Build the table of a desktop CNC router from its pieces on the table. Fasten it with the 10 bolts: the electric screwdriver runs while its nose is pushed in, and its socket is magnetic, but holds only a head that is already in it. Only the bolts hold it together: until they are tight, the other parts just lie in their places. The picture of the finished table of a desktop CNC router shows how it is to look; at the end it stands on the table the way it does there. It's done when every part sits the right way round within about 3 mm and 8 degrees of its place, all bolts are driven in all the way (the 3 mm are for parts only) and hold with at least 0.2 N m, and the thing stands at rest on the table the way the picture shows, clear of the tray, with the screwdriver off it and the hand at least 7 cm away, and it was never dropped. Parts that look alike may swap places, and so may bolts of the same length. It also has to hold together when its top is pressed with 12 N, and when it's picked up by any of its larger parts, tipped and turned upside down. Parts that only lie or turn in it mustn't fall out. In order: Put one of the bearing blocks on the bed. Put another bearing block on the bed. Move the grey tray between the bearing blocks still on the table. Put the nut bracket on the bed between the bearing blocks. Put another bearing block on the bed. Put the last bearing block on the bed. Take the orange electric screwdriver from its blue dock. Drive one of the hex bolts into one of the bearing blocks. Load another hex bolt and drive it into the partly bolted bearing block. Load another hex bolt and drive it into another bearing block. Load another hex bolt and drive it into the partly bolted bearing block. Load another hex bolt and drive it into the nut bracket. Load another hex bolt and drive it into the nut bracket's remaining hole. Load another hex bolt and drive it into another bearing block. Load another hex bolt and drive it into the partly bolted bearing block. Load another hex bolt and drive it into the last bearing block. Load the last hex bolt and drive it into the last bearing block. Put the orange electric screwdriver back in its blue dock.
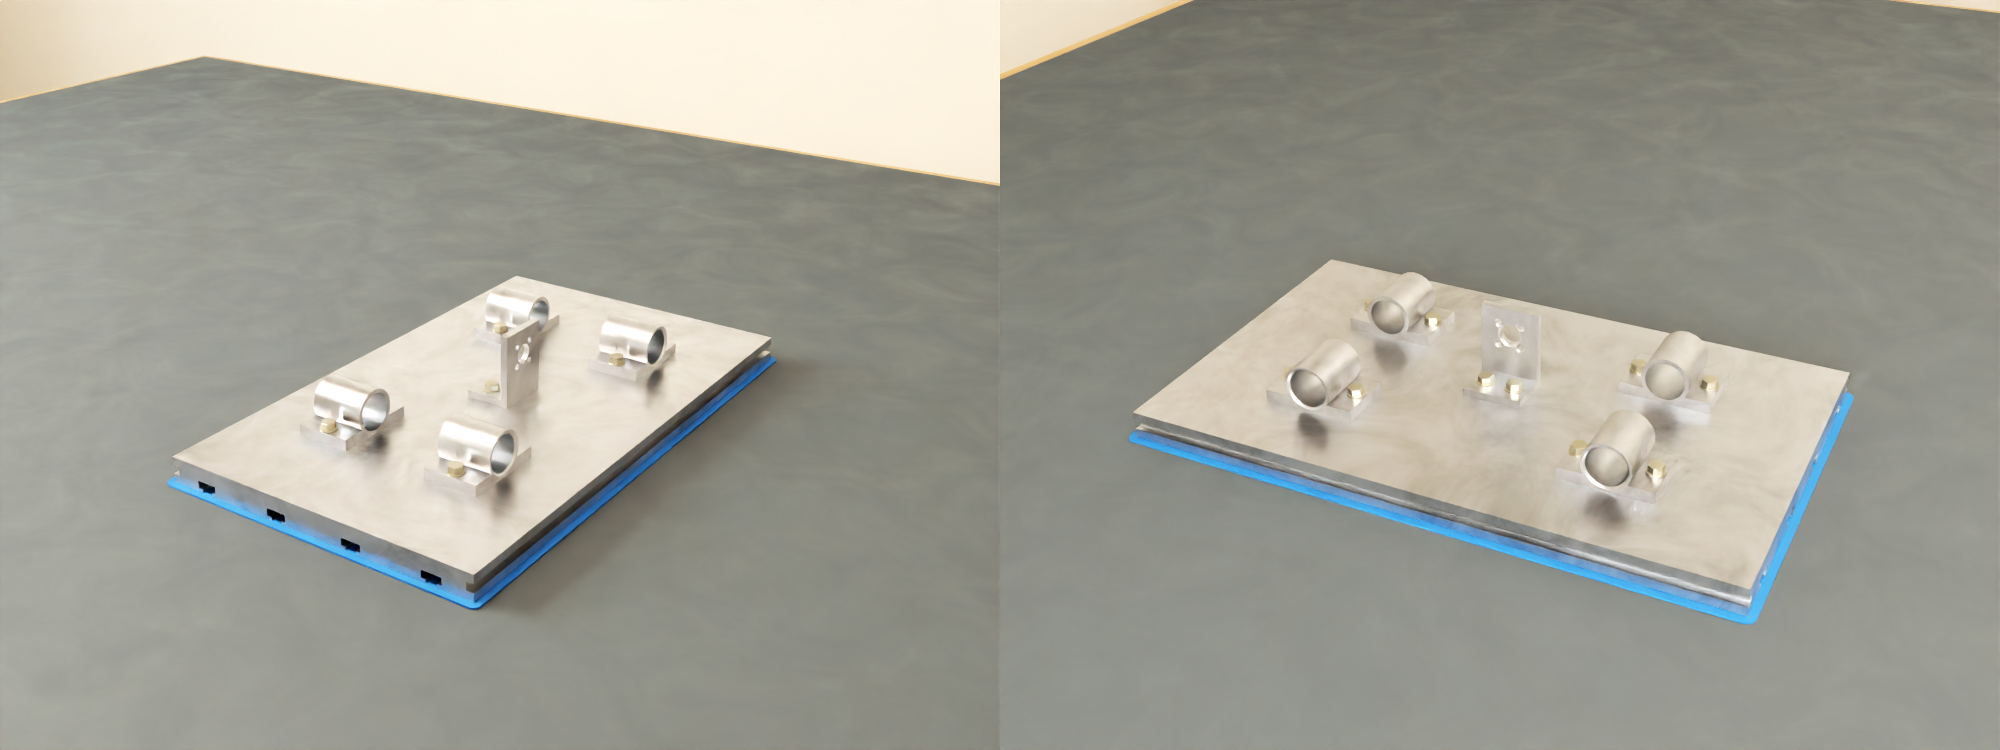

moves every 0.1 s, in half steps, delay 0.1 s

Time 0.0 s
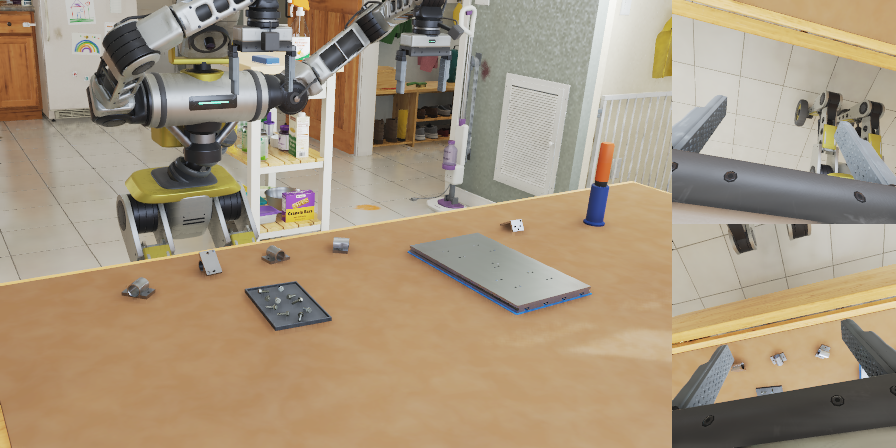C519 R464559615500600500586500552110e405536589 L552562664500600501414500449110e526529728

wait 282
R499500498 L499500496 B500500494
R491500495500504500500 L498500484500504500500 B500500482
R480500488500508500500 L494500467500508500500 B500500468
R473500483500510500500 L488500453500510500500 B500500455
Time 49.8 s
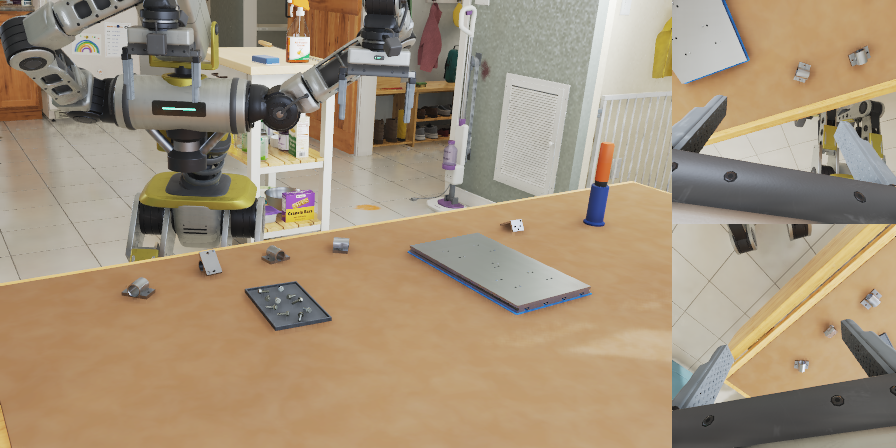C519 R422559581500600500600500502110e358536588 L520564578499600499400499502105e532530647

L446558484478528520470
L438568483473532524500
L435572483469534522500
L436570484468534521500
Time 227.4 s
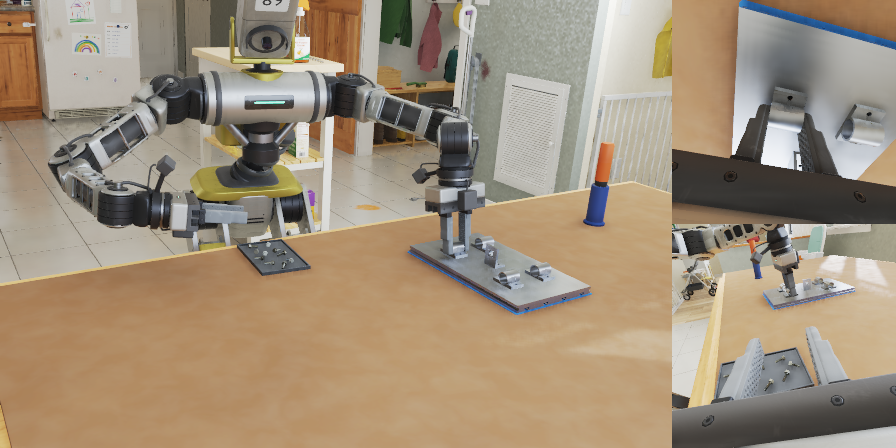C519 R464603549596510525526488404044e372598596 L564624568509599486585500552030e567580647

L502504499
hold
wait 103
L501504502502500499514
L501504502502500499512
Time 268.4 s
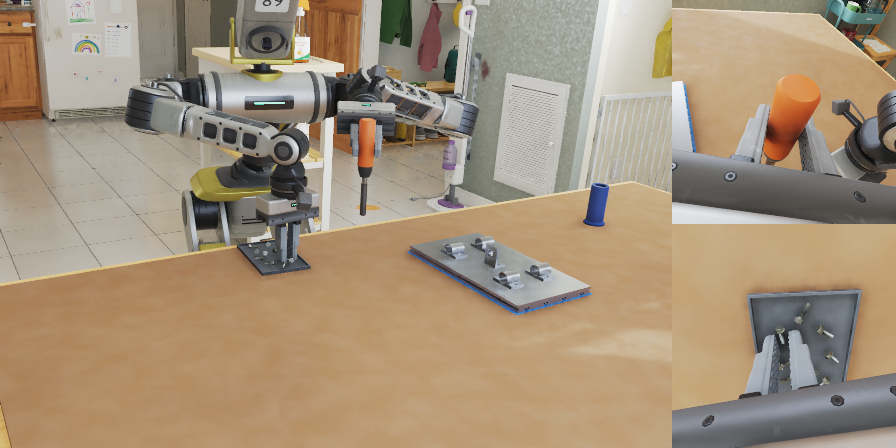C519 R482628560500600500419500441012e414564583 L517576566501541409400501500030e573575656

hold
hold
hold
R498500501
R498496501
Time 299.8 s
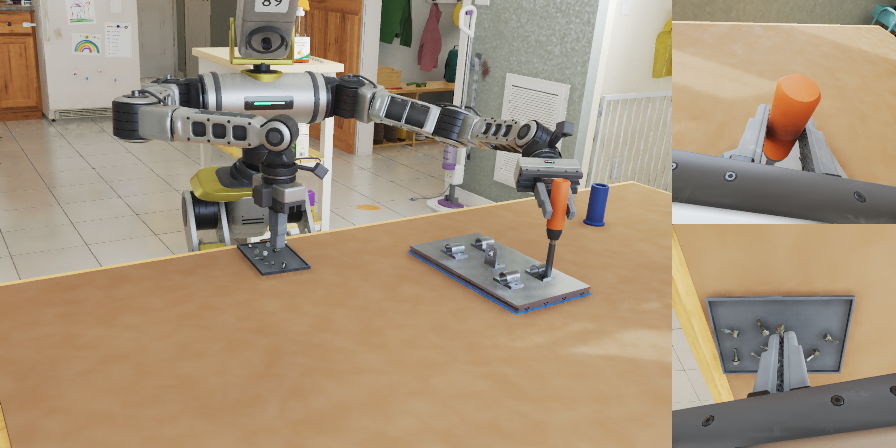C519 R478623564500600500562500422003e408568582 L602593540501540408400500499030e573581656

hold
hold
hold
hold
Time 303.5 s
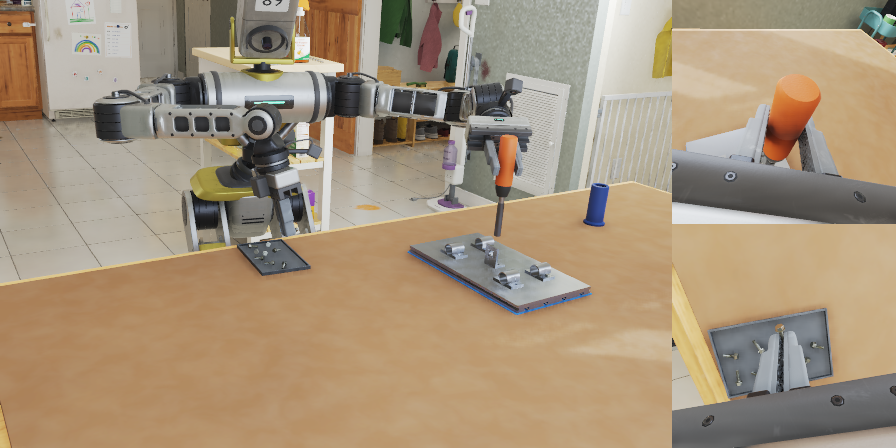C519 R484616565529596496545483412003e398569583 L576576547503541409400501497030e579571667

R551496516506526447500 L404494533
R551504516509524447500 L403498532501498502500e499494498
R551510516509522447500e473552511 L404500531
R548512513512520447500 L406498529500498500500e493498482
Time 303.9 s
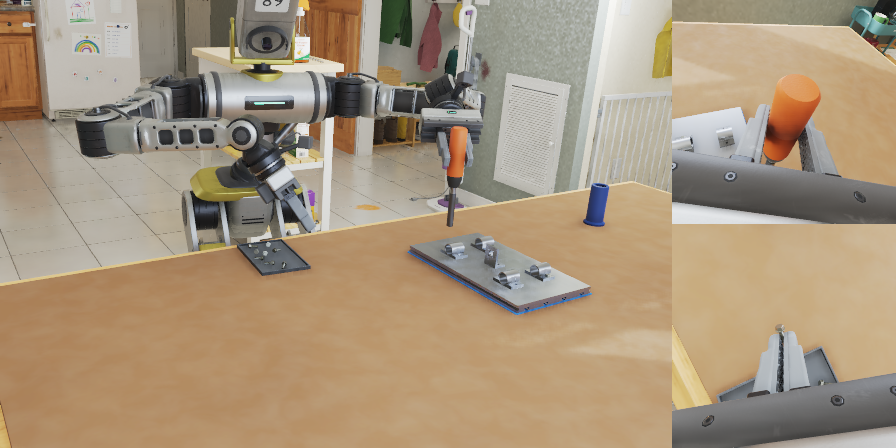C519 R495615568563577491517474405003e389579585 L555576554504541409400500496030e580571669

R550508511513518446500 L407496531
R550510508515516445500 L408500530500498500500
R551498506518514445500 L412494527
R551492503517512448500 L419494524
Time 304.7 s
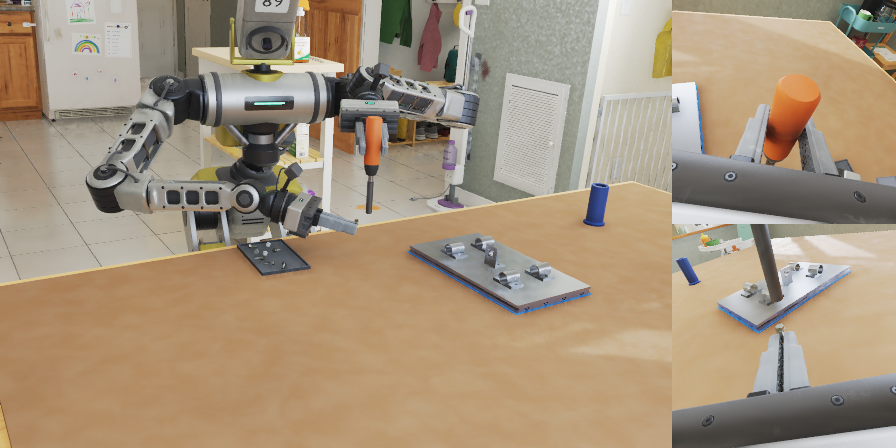C519 R516614570597518484484498401003e392607593 L520575565507540409400500493030e573570656

R510496497502500496500
R504496499
hold
hold
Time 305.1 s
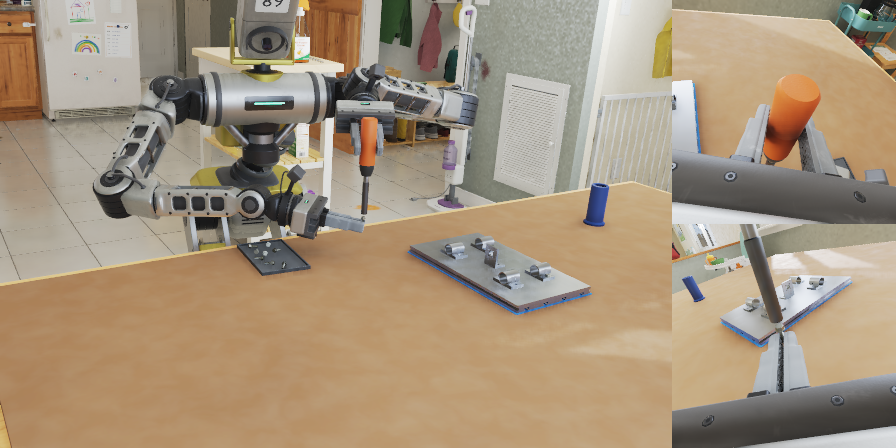C519 R519613570598513484484501401003e394609593 L519575565507540409400500493030e573570655

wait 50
R501500502
R504498502500506500500
R503494500498514501500
R500490497498514501500
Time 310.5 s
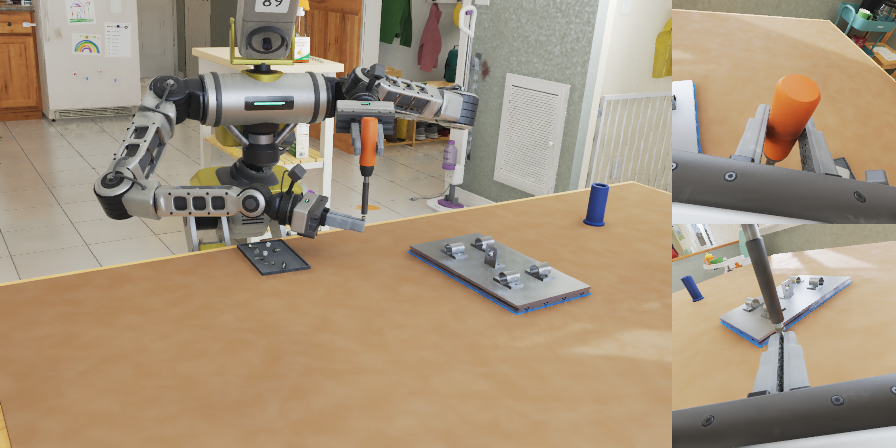C519 R519613570597513482482501402003e395611594 L519575565507540409400500493030e573570655

R499488498500506500500
R500492503500496500500
R500492503500488500500 L498500501
R502494503500484500500
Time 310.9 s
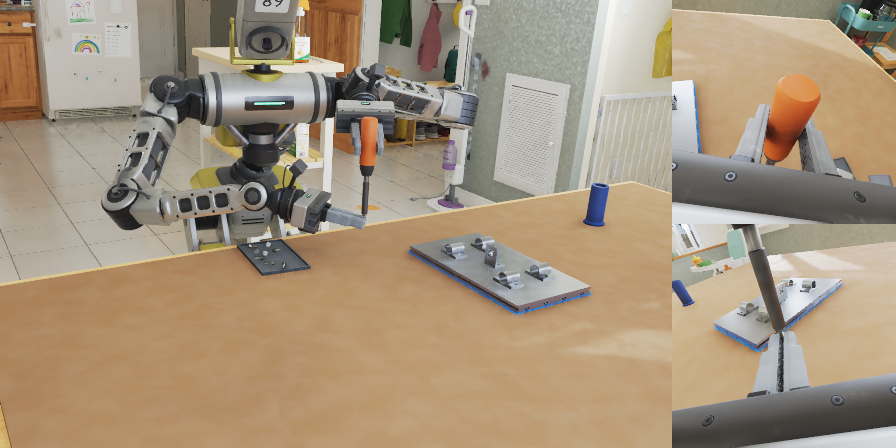C519 R519611570596514478477500403003e396616597 L519575565507540409400500493030e573570655

R501498502500486500500e488428463
R506498511499484498500
R501498504500486500500
R496498495
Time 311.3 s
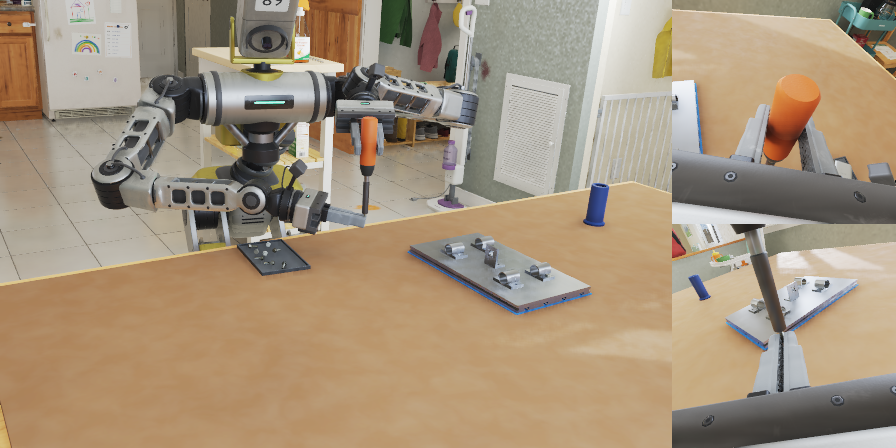C519 R519611571598514489489500401003e394600589 L519575566507541409400501493030e573569655

R497498492
hold
hold
hold
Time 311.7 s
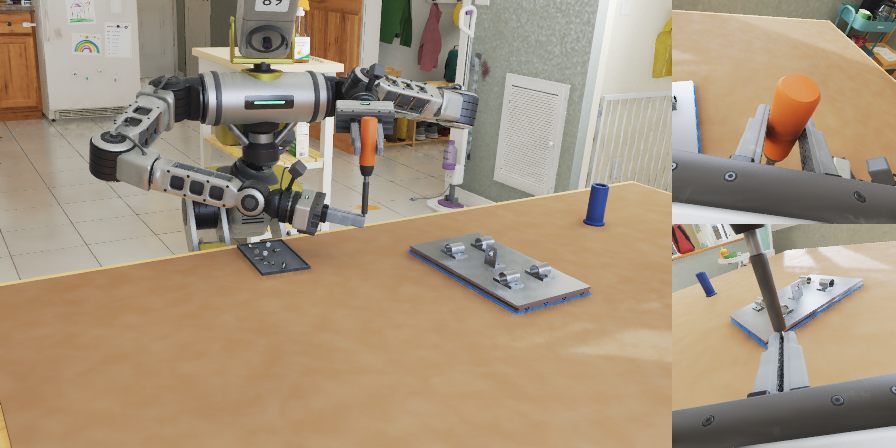C519 R519611570599515492492500400003e395588585 L519575565507540409400501493030e573570655

hold
hold
hold
L500500500501500502500
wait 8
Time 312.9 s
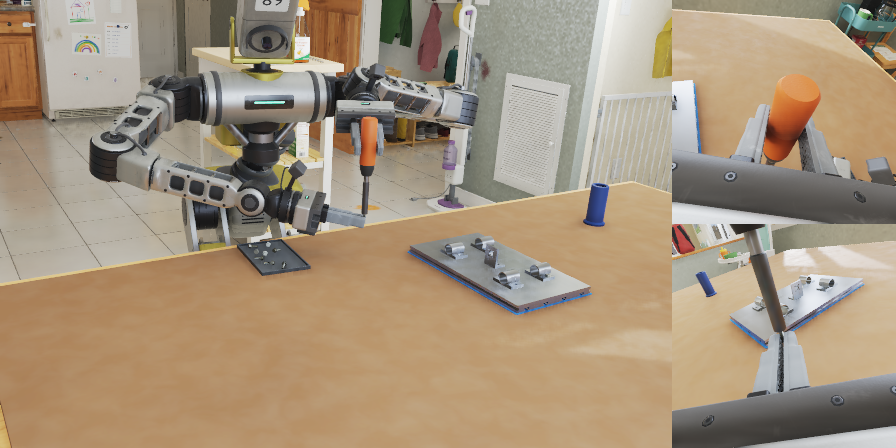C519 R519611570599515492492500400003e395588585 L519575565507540409400500493030e573570655

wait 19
R500500500500500500514
R500500500500500500511
hold
R497502500 L498494501
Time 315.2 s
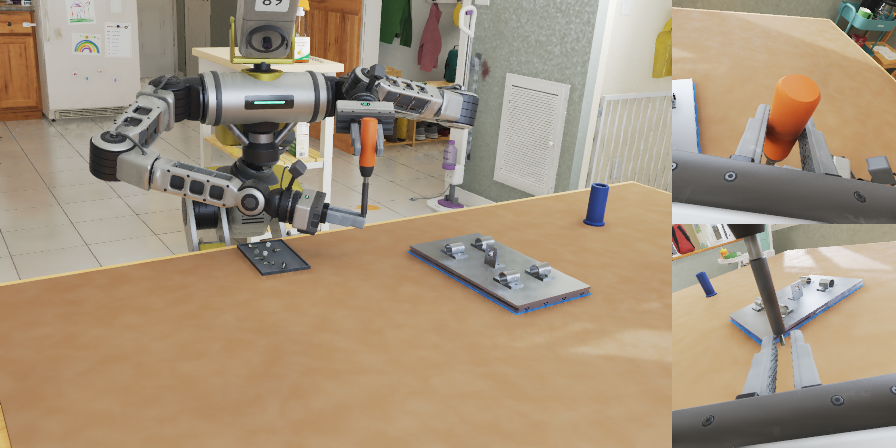C519 R519610570599515492492500400014e395588585 L518575565506541409400500493030e573570655

R494502502 L498492501
R488502502 L504488499
R486506501 L516484495
R482506499508502504500 L538480490
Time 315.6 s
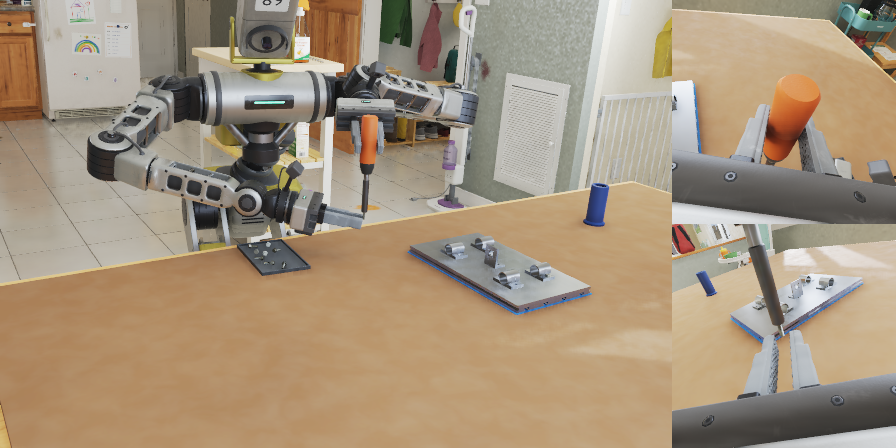C519 R517611570599515492492500400014e394588585 L519574565507541409400500493030e573569655

R480506501517504509503 L560480488500502500500e520490535
R477502500528506516500e478506507 L580484482
R474504503537510521495 L594490476499502498500
R473506504544512526500 L600502474
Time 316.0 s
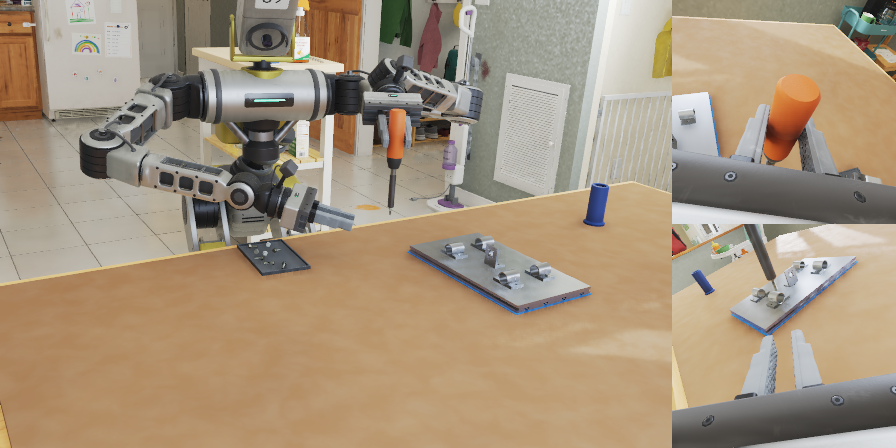C519 R513612570597525491487516402017e390587586 L533570562505541409400500494030e577568662

R473500501547516527500 L604504476500502500500
R473500501548520528500 L602510477500502500500e513502533
R473502501547522529500 L602510477500502500500
R471502502544524529500 L601510479500502500500
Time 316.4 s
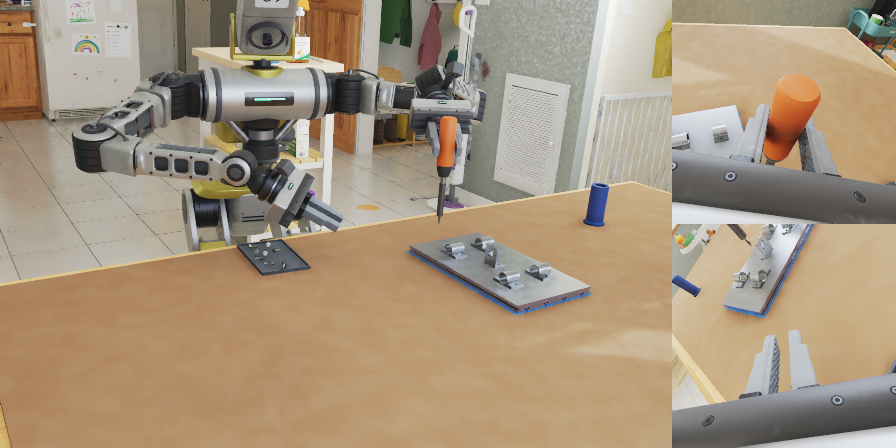C519 R506612570588547492469544416012e387584587 L556572556504541409400500496030e580570670

R470506501542526528500 L601516476500502500500
R470502501541530529500 L598516475
R471504505539532530500 L595520475499502498500
R470506504537534530500 L592528478
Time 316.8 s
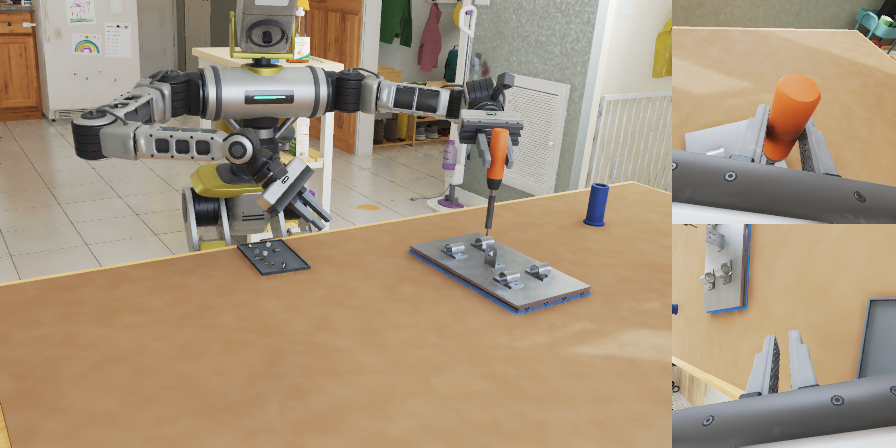C519 R500613571574567493442557442012e387578585 L578575551502541409400500498030e581571671

R467506501534536529500 L585534481
R467506501532538531500 L566534486
R468506502531540529500 L545534489500502500500
R468506502528542529500 L525528493
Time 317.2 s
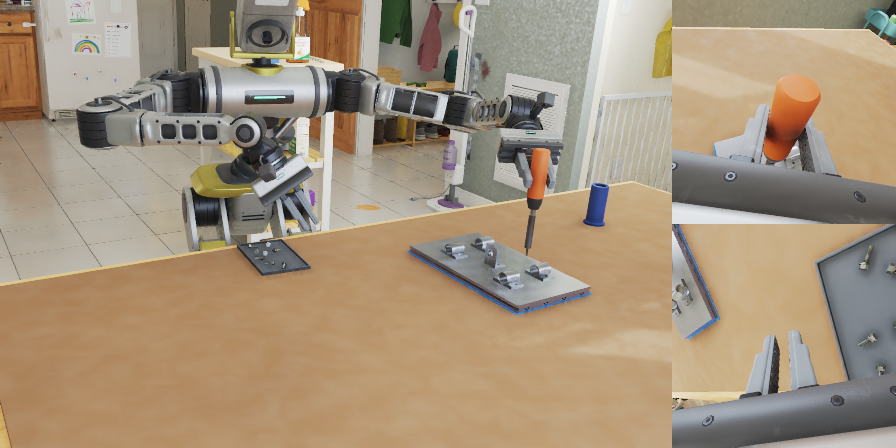C519 R493615571554584495418552476012e391572584 L595583547501541409400500499030e579574667

R468508502525542531500 L510522497
R470510504522544531500e529470498 L502512499
R471512502519546531500 L499508498e503502500
R472514500517546530500 L500504500
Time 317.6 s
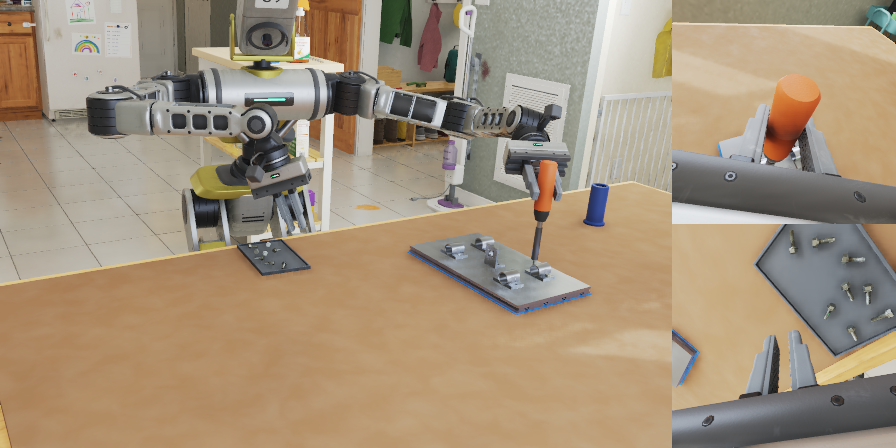C519 R486617572532595497406532514012e396567583 L597588546500541409400500500030e578578665

R474514503514546530500 L501500502
R477518503511544530500
R480520501507540528500 L500506500
R487522500505530522500 L501504502
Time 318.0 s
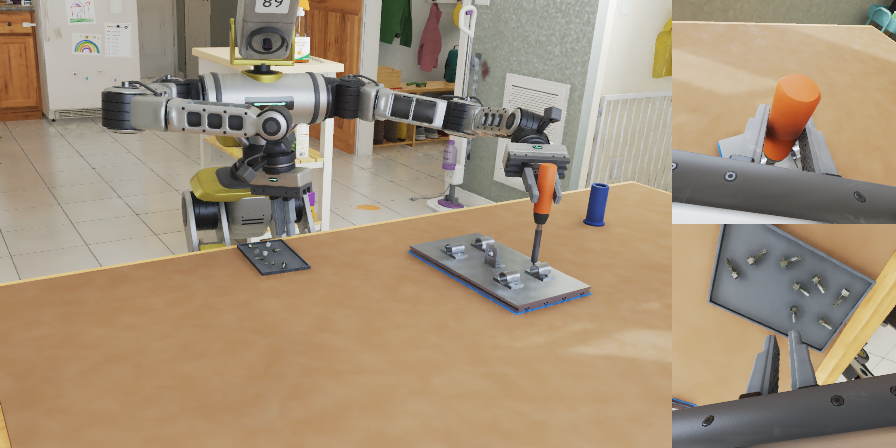C519 R480621572509600499413509548012e403564583 L597588546500540409400500499030e579577666

R493520501503520513500
R496518501 L501504502
R497512500500502503500
R497508500
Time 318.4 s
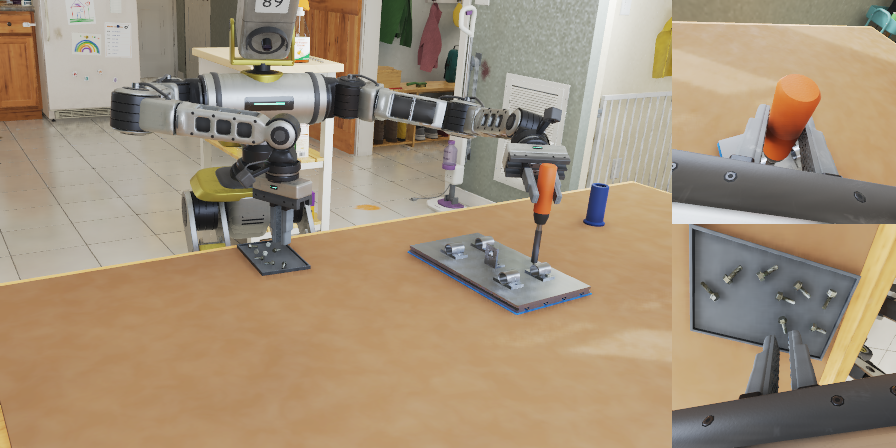C519 R479625572501600500419500559012e407565583 L597588546500540408400500499030e579577666

R499502498500500500500
R500500500 L500504500
hold
hold
hold
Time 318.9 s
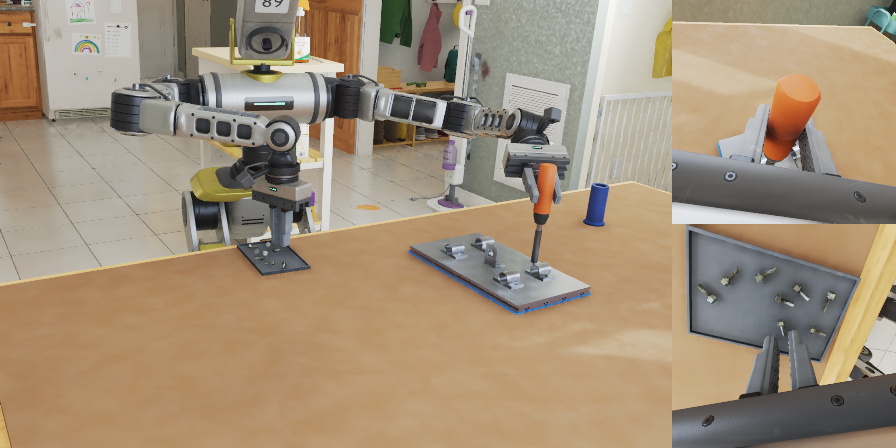C519 R479625572500600500419500559012e407565583 L597588546500540408400500499030e579577666

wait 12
L500500500
L498498501
hold
L500500503
L501504502
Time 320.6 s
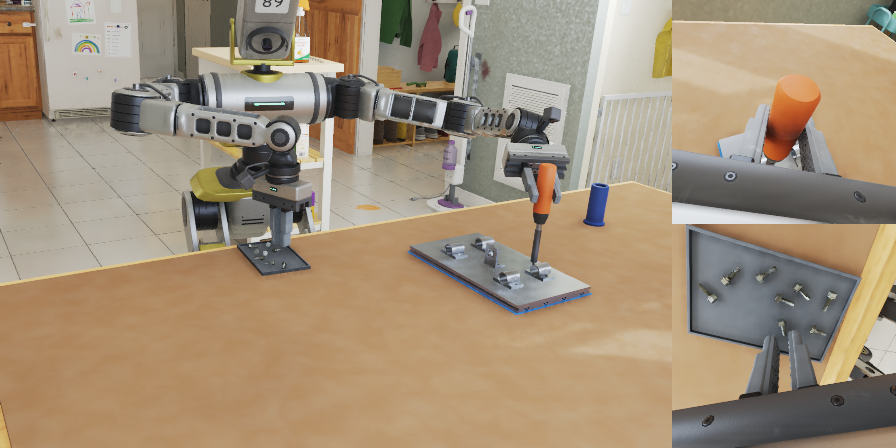C519 R479625572500600500419500559012e407565583 L597588547501541409400500499030e579577666

L500506500
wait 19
L500504500
L500500500
hold
L503502500
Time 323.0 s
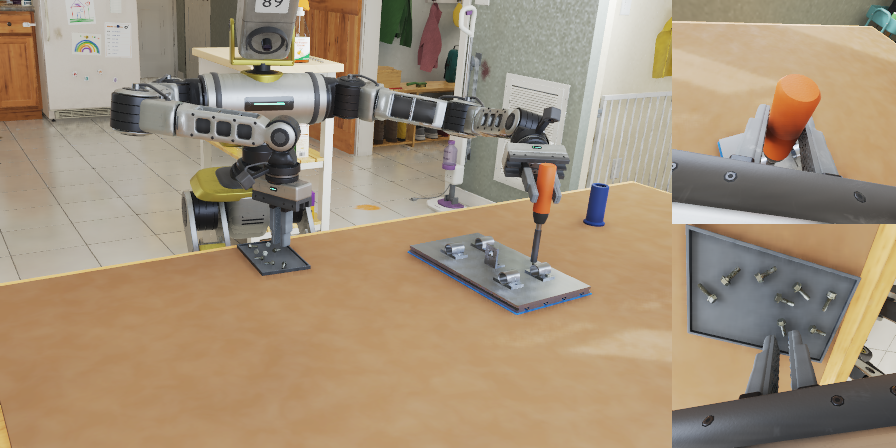C519 R479625572500600500419500559012e407565583 L597588547500540408400500499030e579577666

L501502502
L498500501
L497496500
L498498497
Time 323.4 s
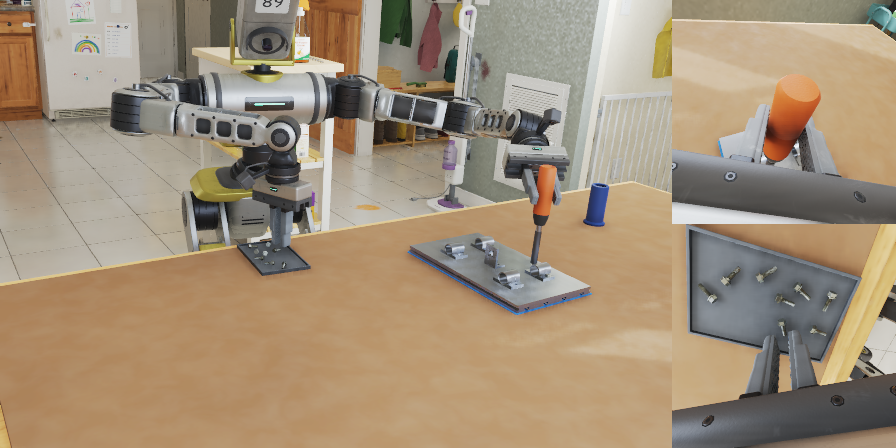C519 R479625572500600500419500559012e407565583 L597589547500540409400500499030e579578667

hold
L502498499
L503498500
hold
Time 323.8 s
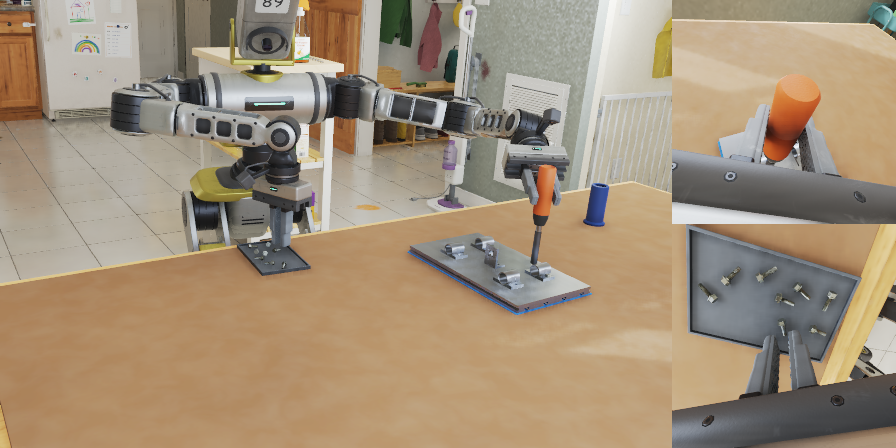C519 R479625572500600500419500559012e407565583 L597589547500541409400500499030e579578666

L501500502
L498502501
hold
hold
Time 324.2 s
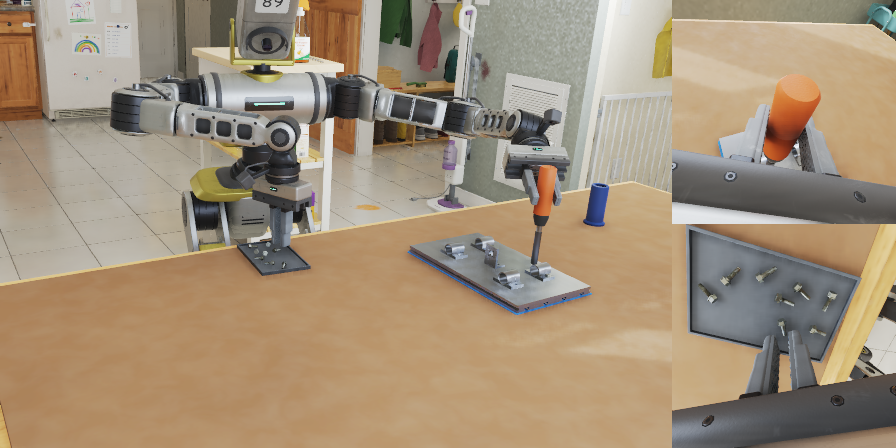C519 R479625572500600500419500559012e407565583 L597590547500541409400500499030e579578666

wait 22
R499502498 L500502500
R499506498500502500500 L500504500
R499510498500504500500 L498508501
R500510500e500498500 L498510501
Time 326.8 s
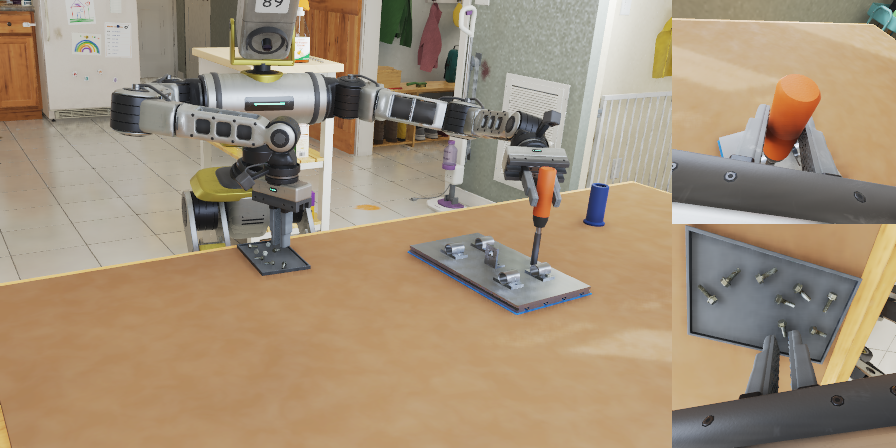C519 R478626572500600500419500559012e407565583 L597590547500541409400500499030e579578666

R498510501500502500500 L500514500
R500508500 L500522500
R502508499 L499524498
R502506499 L499522498
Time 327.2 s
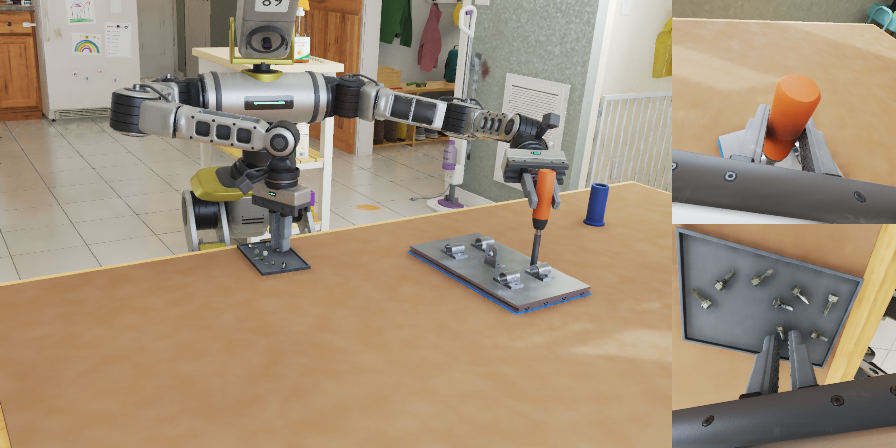C519 R478628572500600500420500560012e407565583 L597591547501540408400500499030e579579667

L500522497
hold
R503502500500500500488
L498522497
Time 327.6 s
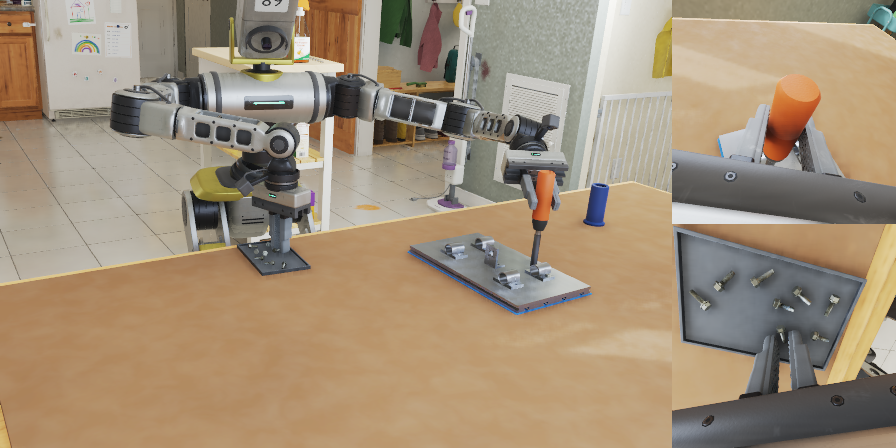C519 R478628572500600500420500560012e407566583 L597592547501540408400500499030e579579667

L498522497
hold
hold
hold
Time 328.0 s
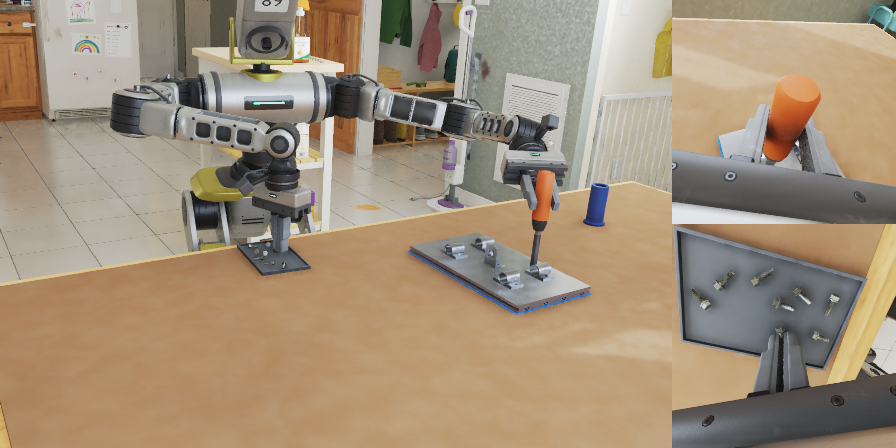C519 R478628572500600500420500560003e407566583 L597592547501540408400500499030e579579667

hold
hold
hold
R500498500 L500520497
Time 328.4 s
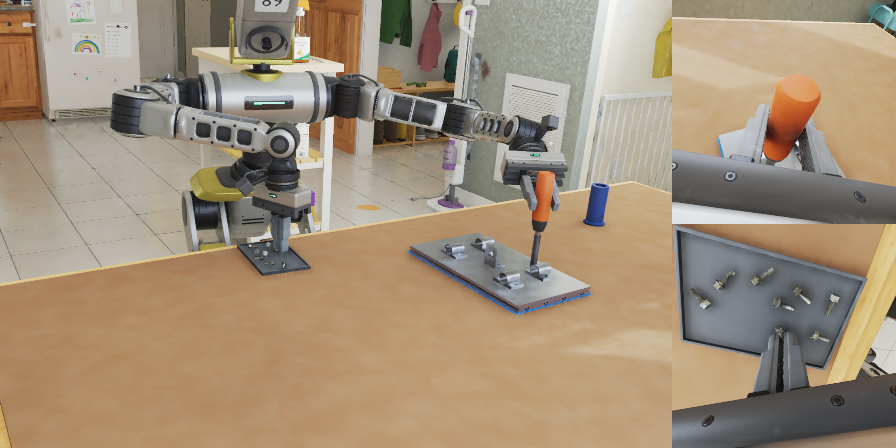C519 R479628572500600500420500560003e407566583 L597592547501540408400500499030e579579667

R500490500
R502482499 L499520496
R502478499
R500480497
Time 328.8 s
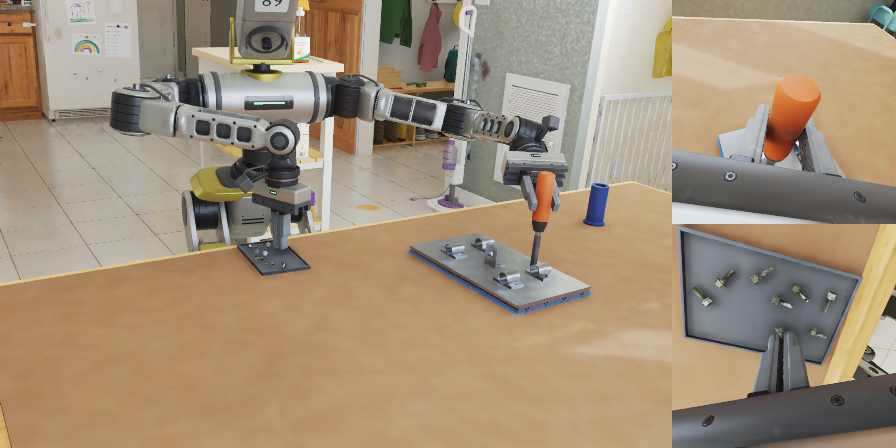C519 R478626572500600500420500560003e407565583 L597592547501540408400500499030e579579667

R498486497
hold
hold
hold
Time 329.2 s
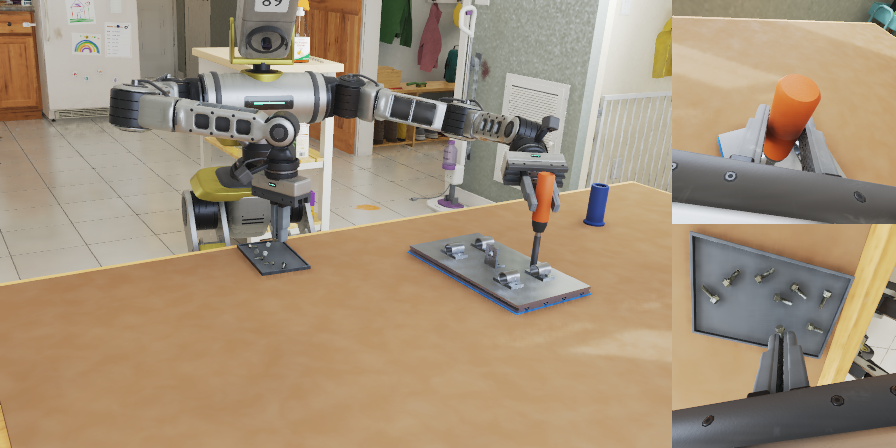C519 R478623572500600500420500560003e407563583 L597593547501540408400500499030e579579667

hold
L499518496
L499520496
hold
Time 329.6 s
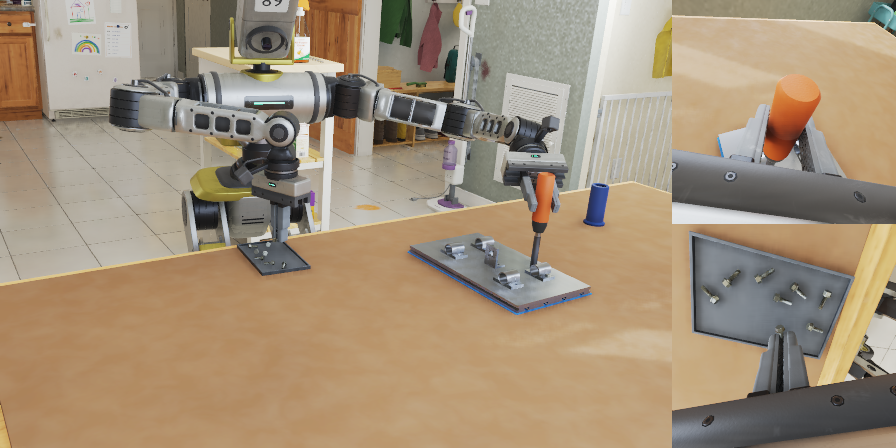C519 R478623572500600500420500560003e407563583 L597593547501540409400500499030e579579667

L499520498
hold
L500520497
hold
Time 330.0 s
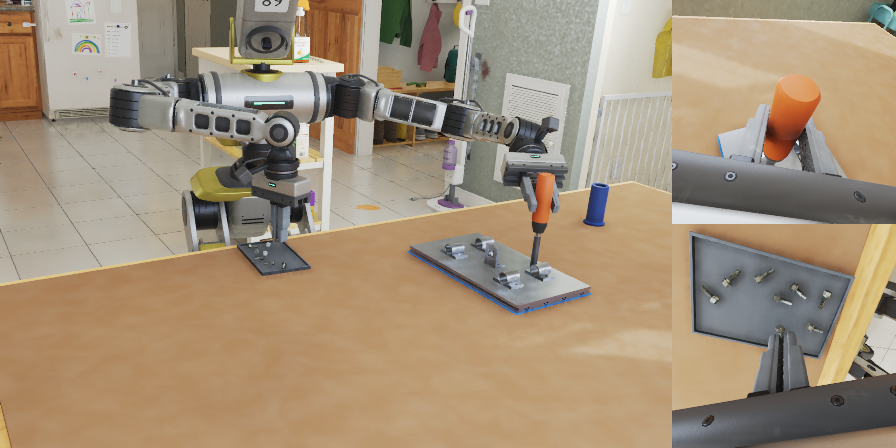C519 R478623572500600500420500560003e407563583 L597593547501540408400500499030e579579667

hold
L499520498
hold
hold
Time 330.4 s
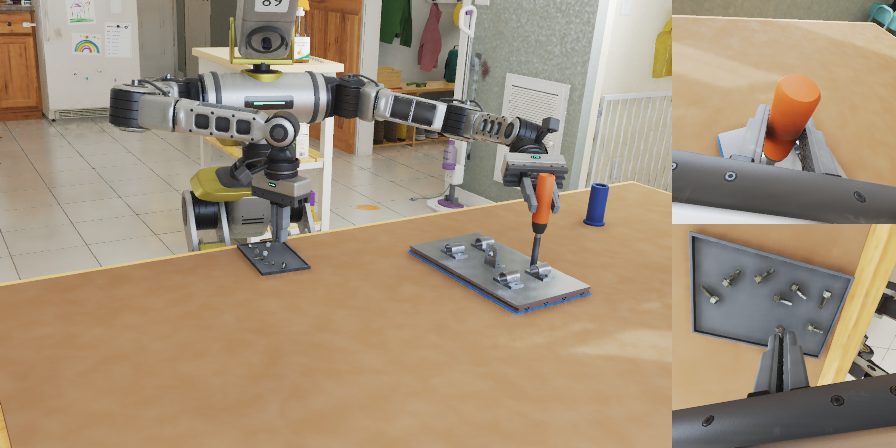C519 R478623572500600500420500560003e407563583 L597593547501540408400500499030e579580667

hold
L500522497
hold
hold
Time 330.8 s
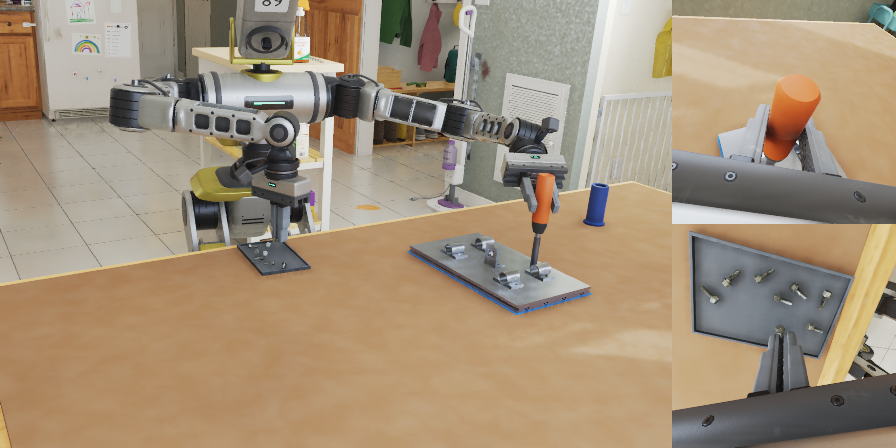C519 R478623572500600500420500560003e407563583 L597593547501540408400500499030e579580667

L498522497
hold
hold
hold
hold
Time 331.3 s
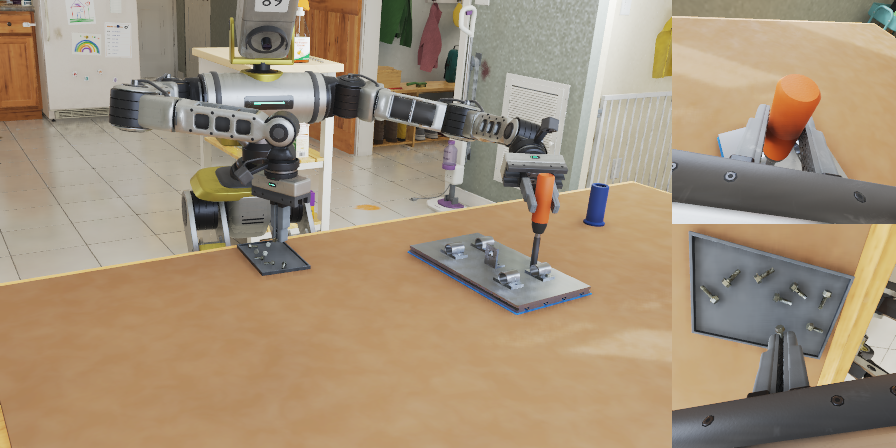C519 R478623572500600500420500560003e407563583 L597593547501540408400500499030e579580667

hold
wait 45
R502500499 L500520497
R504498499499494496500 L500514497
R507494499498486491500 L500506497
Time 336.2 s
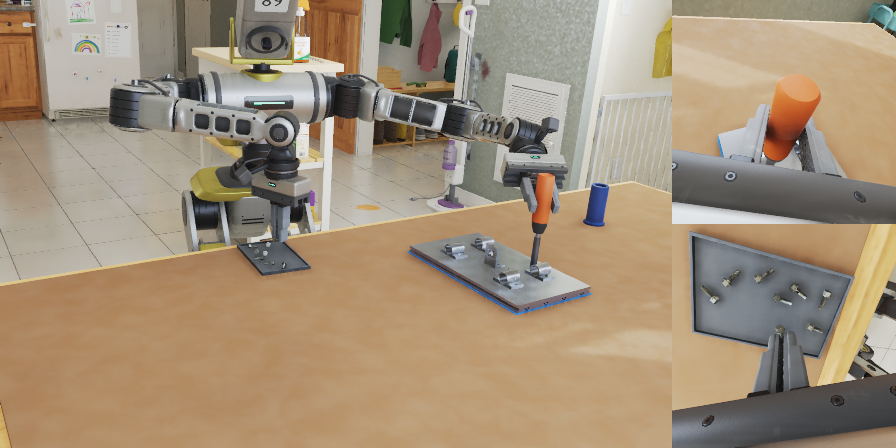C519 R478623572501600500420501560003e407563583 L597593547501540408400500499030e579580667

R509486498496476485500 L500488497
R513480497493466478500 L497472500
R517474499489460473500 L485452504
R518472501488456472500 L465438510497498500500
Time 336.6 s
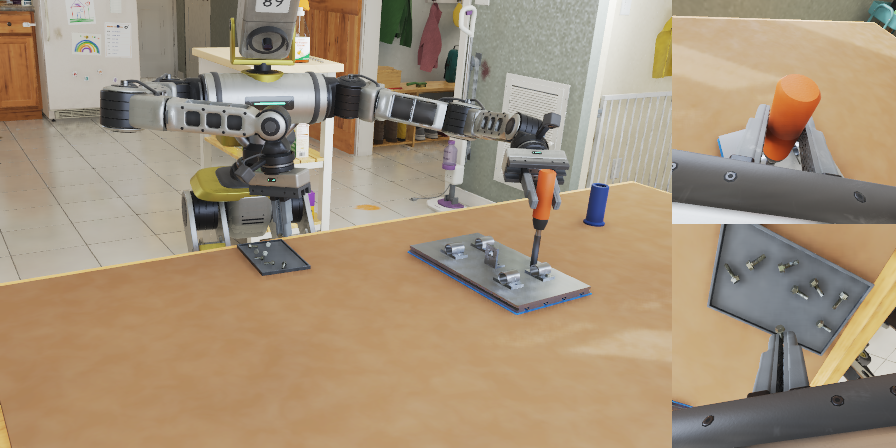C519 R481620572514599497410514542003e402564583 L597589547500541409400500499030e579578666

R523474500485454471500 L444452516
R527478499482456471500 L422460521500498500500
R528484500478456472500 L410466526500496500500
R531494501475456472500 L405476525500496500500
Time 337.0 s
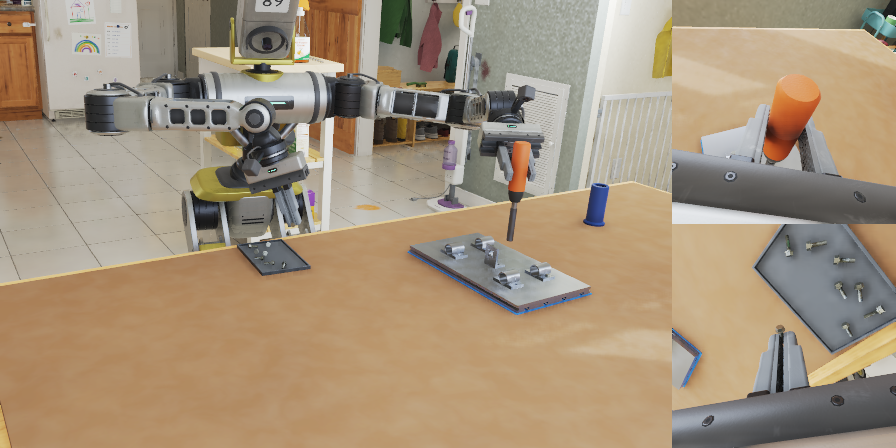C519 R486614572537593493408538507003e395566584 L583579551503540408400500497030e581573671

R535502503472458471500 L402486525501496502500
R535506503470460472500e481522502 L400490526e500490500
R535510503469462474500 L399492521498496501500
R536514500466464473500 L400496519
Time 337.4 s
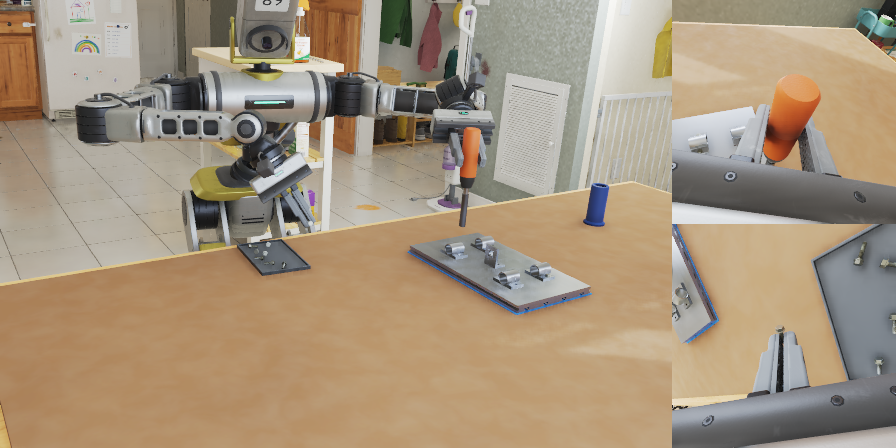C519 R494614572558581490421553468003e390571584 L561575556506541409400500494030e582571673

R534516498463466473500 L401498517501496502500
R534512501462466474500 L404496521501496502500
R531508501459470474500 L402494522500496500500e482490458
R532506498459472474500 L403496523500496500500
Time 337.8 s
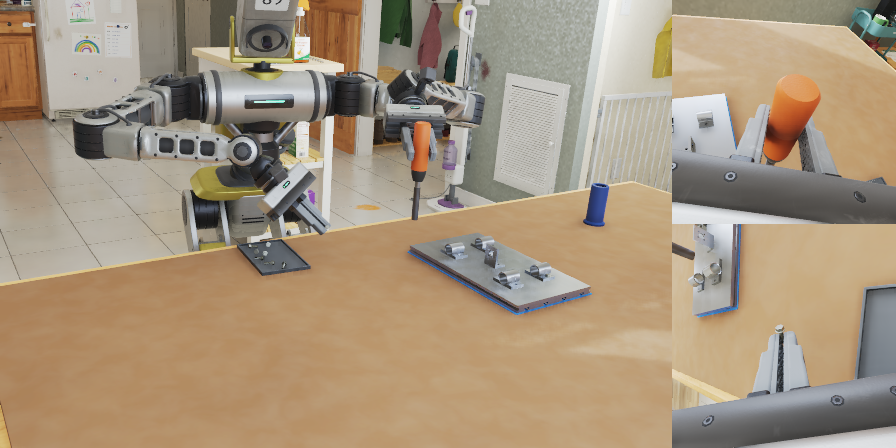C519 R502617572576564487445552435003e388578585 L540575561509541409400500491030e579571666

R532502498457474475500 L409498521
R532500495454476475500 L424500517500498500500
R532496495453480476500 L445500511500498500500
R533490497453482476500 L464498506
